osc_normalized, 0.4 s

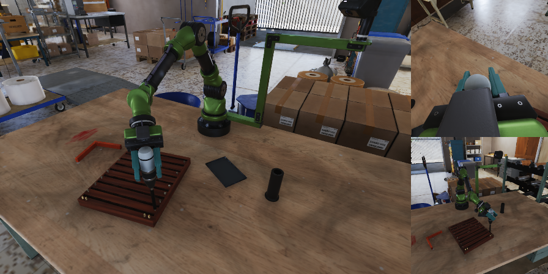R 583 126 203, 58 57 -58, 71 -71 0, 41. Camera 871 459 586, -72 -42 -54, -51 86 1

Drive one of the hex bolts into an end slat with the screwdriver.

[0.002, 0.002, -0.016, 0.000, 0.000, 0.000, 0.33]
